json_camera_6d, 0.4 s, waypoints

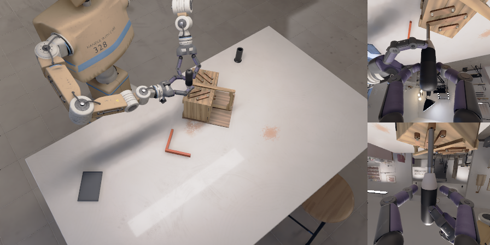R 21 -186 1431, 86 -28 41, -47 -74 48, 46, tips 0 -31 146, 0 31 146. L 25 -213 1403, 10 94 32, 98 -14 11, 28, tips 0 22 145, 0 -23 146. Base. Camera 2135, 0 -55 -84
{"right": {"position": [0.021, -0.186, 1.431], "rotation": [-0.172, 0.608, 0.775, -0.472, -0.742, 0.476], "gripper": 0.046, "thumb": [0.000, -0.031, 0.146], "index": [0.000, 0.031, 0.146]}, "left": {"position": [0.025, -0.213, 1.403], "rotation": [-0.153, -0.303, 0.941, 0.983, -0.144, 0.113], "gripper": 0.028, "thumb": [0.000, 0.022, 0.145], "index": [0.000, -0.023, 0.146]}, "base": [0.000, 0.000, 0.000]}

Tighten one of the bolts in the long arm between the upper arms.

{"right": {"position": [0.021, -0.186, 1.430], "rotation": [-0.173, 0.607, 0.776, -0.472, -0.742, 0.476], "gripper": 0.031, "thumb": [0.000, -0.024, 0.146], "index": [0.000, 0.024, 0.146]}, "left": {"position": [0.025, -0.212, 1.406], "rotation": [-0.148, -0.313, 0.938, 0.985, -0.131, 0.111], "gripper": 0.013, "thumb": [0.000, -0.005, 0.133], "index": [0.000, 0.018, 0.124]}, "base": [0.000, -0.001, 0.000]}
